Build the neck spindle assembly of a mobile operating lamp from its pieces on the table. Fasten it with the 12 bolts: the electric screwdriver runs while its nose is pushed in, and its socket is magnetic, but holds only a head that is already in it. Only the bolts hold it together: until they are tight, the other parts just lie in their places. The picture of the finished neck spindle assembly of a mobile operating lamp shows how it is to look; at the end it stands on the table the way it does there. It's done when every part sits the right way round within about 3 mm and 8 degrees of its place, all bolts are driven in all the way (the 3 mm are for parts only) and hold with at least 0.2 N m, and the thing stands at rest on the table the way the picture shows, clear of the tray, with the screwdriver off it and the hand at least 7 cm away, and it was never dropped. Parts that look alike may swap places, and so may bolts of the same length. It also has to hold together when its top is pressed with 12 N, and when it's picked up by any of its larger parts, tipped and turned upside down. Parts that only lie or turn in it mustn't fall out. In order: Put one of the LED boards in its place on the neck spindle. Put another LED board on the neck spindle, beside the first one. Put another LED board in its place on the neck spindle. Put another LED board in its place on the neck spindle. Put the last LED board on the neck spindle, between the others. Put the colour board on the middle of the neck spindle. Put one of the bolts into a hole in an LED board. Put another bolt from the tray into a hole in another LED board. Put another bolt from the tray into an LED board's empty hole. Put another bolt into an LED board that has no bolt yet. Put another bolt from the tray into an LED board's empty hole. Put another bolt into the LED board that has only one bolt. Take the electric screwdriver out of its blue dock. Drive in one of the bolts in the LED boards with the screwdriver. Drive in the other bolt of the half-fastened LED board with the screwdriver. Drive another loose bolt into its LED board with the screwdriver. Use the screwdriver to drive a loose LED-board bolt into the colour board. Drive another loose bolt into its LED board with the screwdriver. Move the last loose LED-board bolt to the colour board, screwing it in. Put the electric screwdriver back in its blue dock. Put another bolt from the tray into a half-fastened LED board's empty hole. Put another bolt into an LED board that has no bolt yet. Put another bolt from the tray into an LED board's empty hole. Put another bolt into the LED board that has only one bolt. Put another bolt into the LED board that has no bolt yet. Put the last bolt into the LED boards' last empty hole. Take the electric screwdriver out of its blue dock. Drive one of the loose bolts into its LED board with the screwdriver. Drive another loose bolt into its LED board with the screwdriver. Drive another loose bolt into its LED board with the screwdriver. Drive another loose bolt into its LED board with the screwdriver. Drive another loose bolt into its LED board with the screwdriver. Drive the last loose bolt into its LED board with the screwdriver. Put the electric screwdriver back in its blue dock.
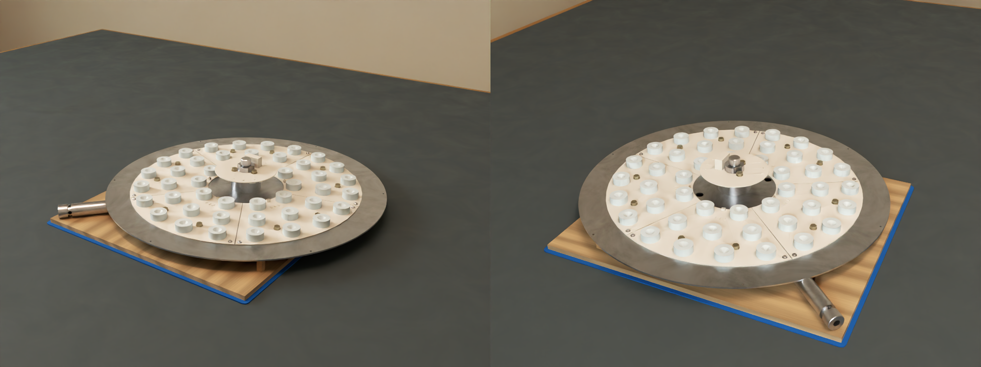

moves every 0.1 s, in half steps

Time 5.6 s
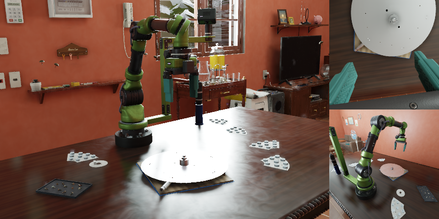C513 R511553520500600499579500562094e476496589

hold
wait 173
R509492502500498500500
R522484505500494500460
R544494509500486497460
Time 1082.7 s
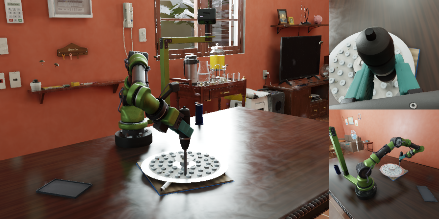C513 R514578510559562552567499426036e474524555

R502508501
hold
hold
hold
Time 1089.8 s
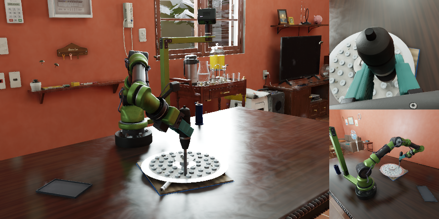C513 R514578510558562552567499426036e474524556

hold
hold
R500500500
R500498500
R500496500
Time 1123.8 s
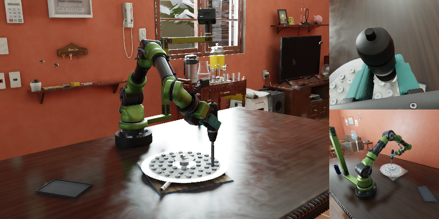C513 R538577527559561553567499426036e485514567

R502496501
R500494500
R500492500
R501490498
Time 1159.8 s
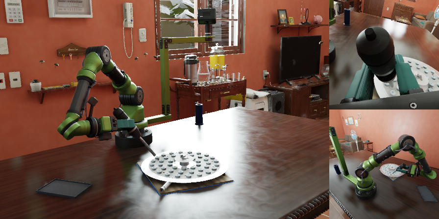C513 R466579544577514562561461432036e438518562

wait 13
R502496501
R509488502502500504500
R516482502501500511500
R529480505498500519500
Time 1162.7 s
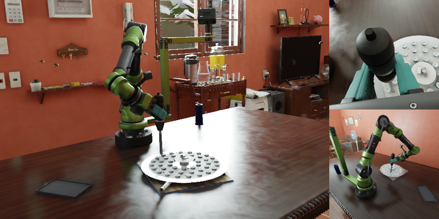C513 R493573550560560553567499426036e472497584

hold
hold
hold
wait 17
R500492497501502498500
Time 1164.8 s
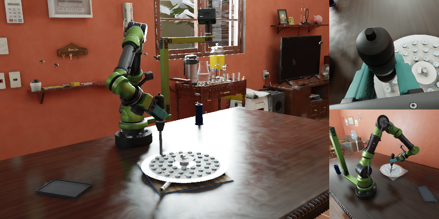C513 R494573550559561553567500426036e473497584

R497484495503504500500
R491484488507510498500
R486492479509520495500
R480500474513526493500
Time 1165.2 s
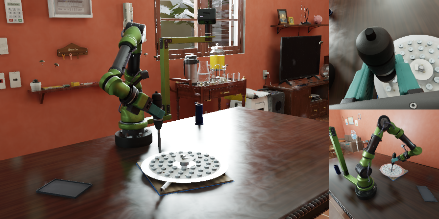C513 R491571547566556549558503419036e471498583

R477502471516528492500
R475504470519528492500
R476506469520528490500
R478508467521526489500
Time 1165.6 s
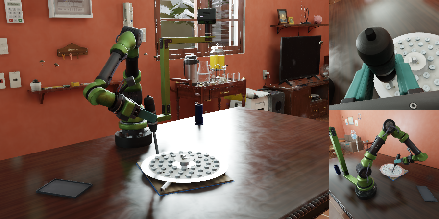C513 R486572540579545541541512409036e468502576

R476508469523524487500
R475510473523524487500
R475514473524522486500
R477516474523518487500
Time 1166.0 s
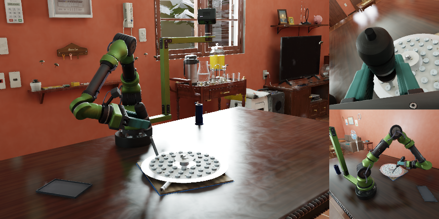C513 R481575534590529534527525407036e462509567

R479516478520514490500
R482516484516512492500e466522481
R487516487512508494500
R495510491507504495500
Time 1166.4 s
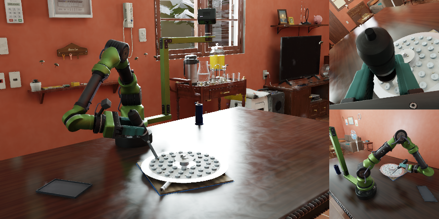C513 R477579530593521530521534409036e455514562

R500504497502502497500
hold
hold
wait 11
R501500498
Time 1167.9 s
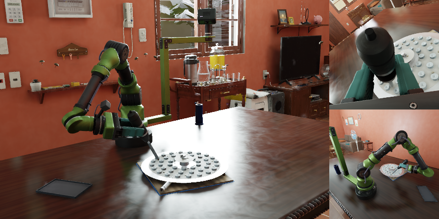C513 R477579530594520529521534409036e455515561

R501502498
R502504501
R503504502
R503504502
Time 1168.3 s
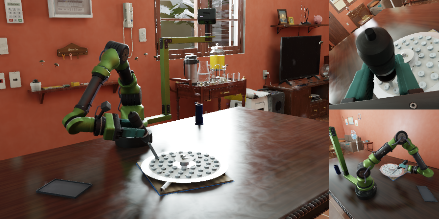C513 R478580530594520529521534409036e455515561

hold
R500502503
R500502503
R502502501
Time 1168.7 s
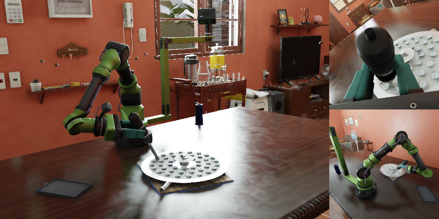C513 R478581531594520529521534408036e455515560

R503502500
hold
R502502501
hold
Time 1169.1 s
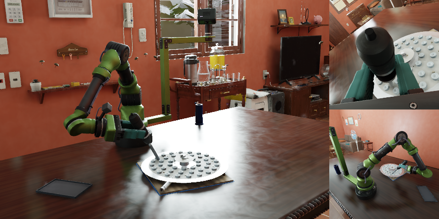C513 R479581531594520529521534408036e456516560

R502502501
hold
hold
hold
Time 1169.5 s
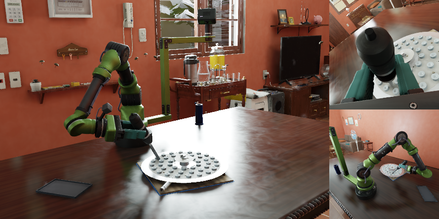C513 R479581531594519529521534408036e456516560

hold
hold
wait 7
R502500501
R501496498
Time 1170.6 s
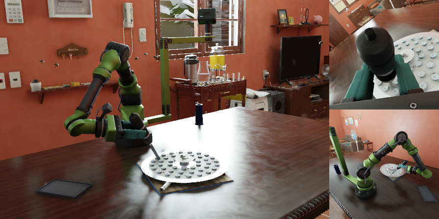C513 R479581531594519529521534408036e456516560

R501496498
hold
R500494497
hold
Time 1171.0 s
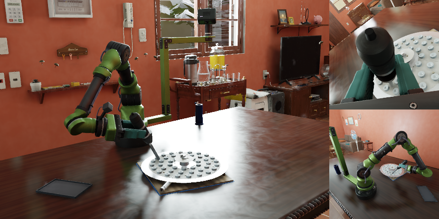C513 R479581530593520529521535409036e456515560

R498494496
R495494496
R495492496
R497490495e488494506
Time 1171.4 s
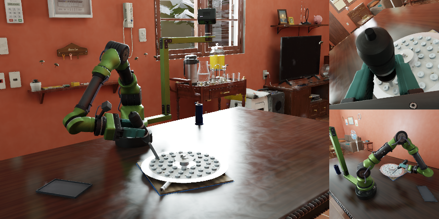C513 R478580530593520529521535409036e455515561

R498490496
R497490498e487494507
R497490498
R497492495
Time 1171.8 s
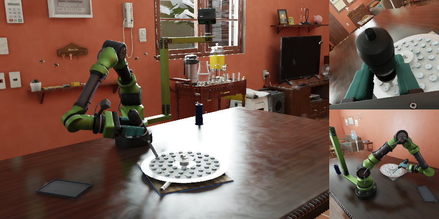C513 R478578529594520529521534409036e453514562

R498494496
hold
hold
R500498500
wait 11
R503496502499500502500
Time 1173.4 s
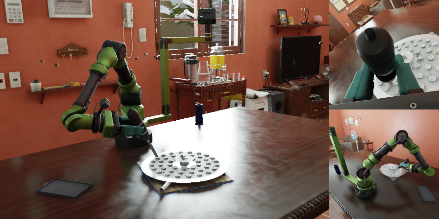C513 R477577528594520529521534408036e453514562

R507488508495498503500
R513482516488494506500
R523480523483490509500
R528480529479486511500
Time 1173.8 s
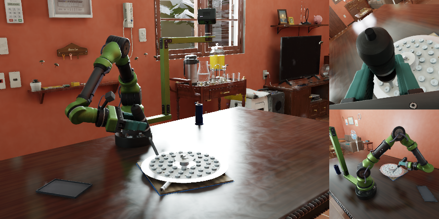C513 R480574532591527531523528407036e457509567

R528484532476484514500
R528488535476482514500
R530488533474480513500
R530490533474478513500
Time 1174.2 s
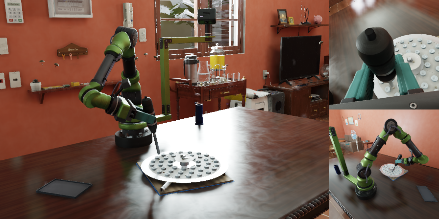C513 R487572539583543536533513407036e464501577

R528496535477476513500
R527500534480478512500
R523500529484480510500
R517502524488484509500
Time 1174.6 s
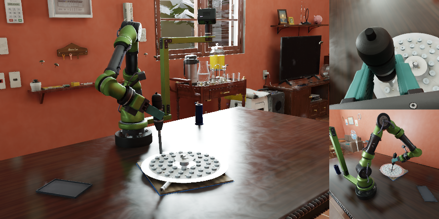C513 R493571546571557541548502412036e467496586

R511508519491488505500
R507508513493492502500
hold
hold
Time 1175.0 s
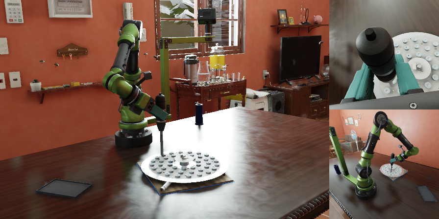C513 R495573549567561542553499416036e468495589

hold
hold
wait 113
R500496497502502501500
R499488494506504502500
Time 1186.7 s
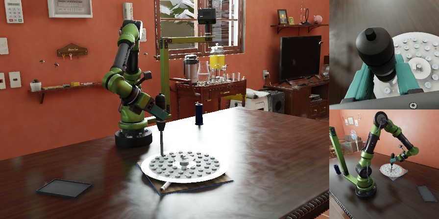C513 R495573549567561542553500415036e468495589

R501486486510506503500
R501492476516510505500
R502500466522516507500
R501506457527518508500
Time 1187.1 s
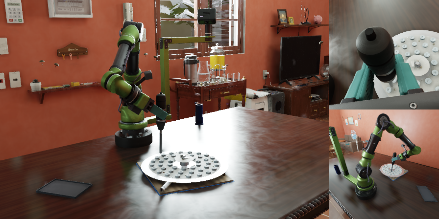C513 R495571544568559544546512412036e469497584

R500508454527518508500
R502510456528518509500
R502512458528518509500
R502514458528518509500
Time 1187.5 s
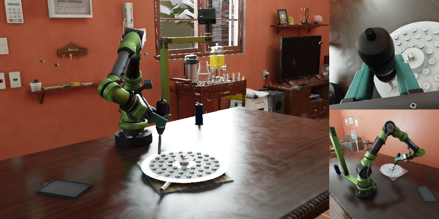C513 R495574534570554547532534412036e471504573

R502514458528518509500
R501518457528518509500
R500520462525516510500
R499522466521512509500
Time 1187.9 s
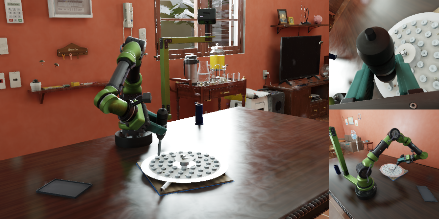C513 R495577526572550548519553417036e471513563

R501522473516508505500
R502520481512506504500
R500514490508506503500
hold
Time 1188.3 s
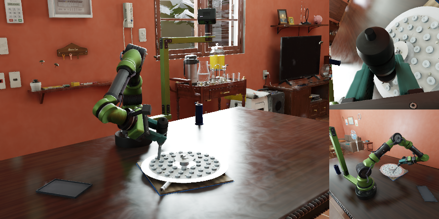C513 R496582521573548550512562423036e472519559

R500500500
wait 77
R500500500
R500502500
R500504503
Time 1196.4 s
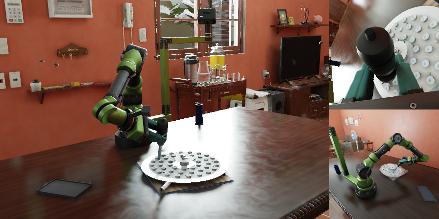C513 R496583521573548549511563423036e472519558

R501502506
R502502504
R500502503
R499502502
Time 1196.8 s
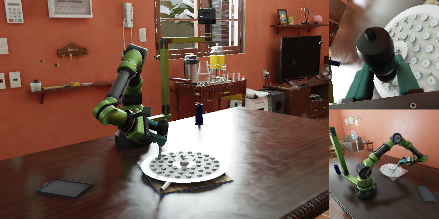C513 R496584522573548549511563423036e472519559

R499500502
hold
R500500500
R500500500
R502500501
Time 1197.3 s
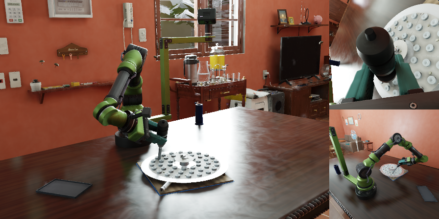C513 R496584522573548549511563423036e472519559

hold
hold
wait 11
R497500500
hold
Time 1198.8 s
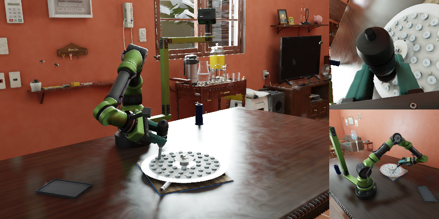C513 R495584522573548549511563423036e473519559

R499500502
hold
R499500502
R499500502
